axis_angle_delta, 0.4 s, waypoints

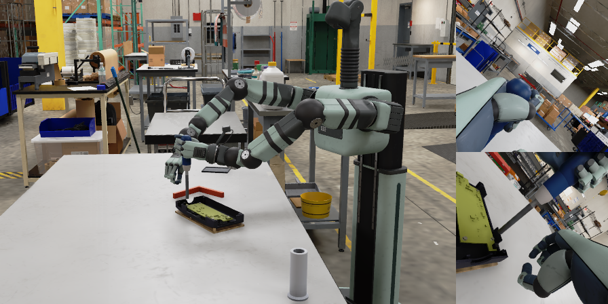R 685 -105 85, 23 23 -95, 67 67 32, 4, tips 14 27 90, 15 51 91, 6 36 63, -9 33 55. L 688 -75 244, 33 -93 15, -93 -35 -11, 0, tips 30 -54 86, 16 -29 64, 5 -27 62, -7 -24 58. Base. Camera 1300 1561 589, -43 -88 -22, -90 44 -1

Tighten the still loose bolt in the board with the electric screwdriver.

right position: 0.0 0.0 0.0; gripper: 0.4; thumb: 0.0 0.0 0.0; index: 0.0 -0.1 0.0; middle: 0.0 0.0 0.0; ring: 0.0 0.1 -0.1
left position: 0.0 -0.1 -0.9; rotation: 0.88 0.41 0.23 0.3; thumb: -0.2 -0.9 -0.6; index: 0.0 -0.7 -2.2; middle: -0.1 -1.0 -1.6; ring: -0.2 -1.4 -1.3
base: 0.0 0.0 0.0
